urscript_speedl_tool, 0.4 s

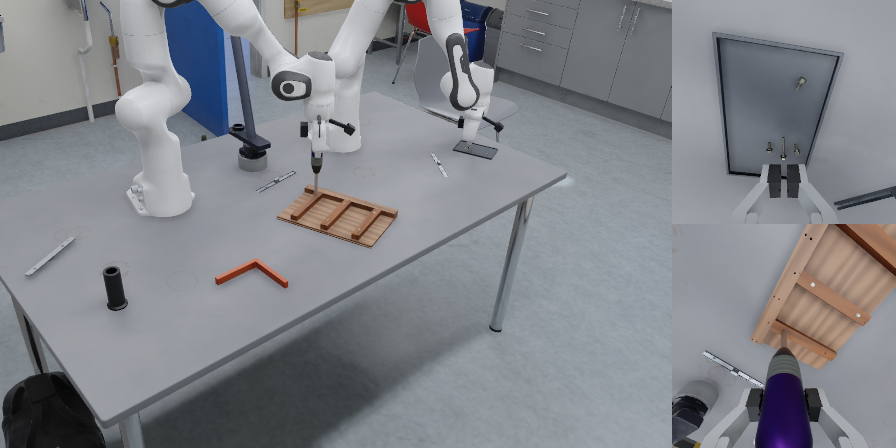R -21 802 1669, 0 100 0, 5 0 -100, 35. L 537 941 2088, 0 100 0, -33 0 -94, 5. Camera 986, 2 54 84, 100 -4 0

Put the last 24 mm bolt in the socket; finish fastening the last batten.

speedl(in_tool([0.001, -0.002, -0.016, 0.00, 0.00, 0.00]), a=5) # right
rq_move(254) # right
speedl(in_tool([0.000, 0.000, 0.000, 0.00, 0.00, 0.00]), a=5) # left
rq_move(231) # left
